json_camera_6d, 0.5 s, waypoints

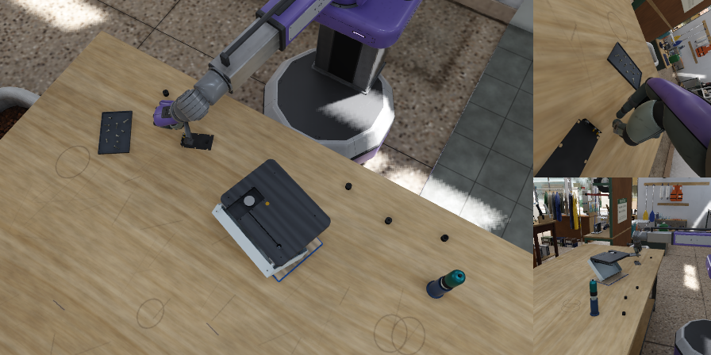R -282 -154 1431, 10 14 98, -99 -9 11, 0, tips 16 40 120, 17 58 121, 6 36 86, -9 31 77, -18 32 69. Base. Camera 1300, -2 -39 -92
{"arm": {"position": [-0.282, -0.154, 1.431], "rotation": [-0.105, 0.986, -0.134, -0.990, -0.090, 0.111], "gripper": 0.000, "thumb": [0.016, 0.040, 0.120], "index": [0.017, 0.058, 0.121], "middle": [0.006, 0.036, 0.086], "ring": [-0.009, 0.031, 0.077], "little": [-0.018, 0.032, 0.069]}, "base": [0.000, 0.000, 0.000]}

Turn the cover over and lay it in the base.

{"arm": {"position": [-0.267, -0.136, 1.425], "rotation": [-0.036, 0.939, 0.342, -0.985, -0.091, 0.145], "gripper": 0.000, "thumb": [0.015, 0.034, 0.122], "index": [0.015, 0.062, 0.122], "middle": [0.006, 0.037, 0.087], "ring": [-0.009, 0.031, 0.078], "little": [-0.018, 0.032, 0.071]}, "base": [0.000, 0.000, 0.000]}
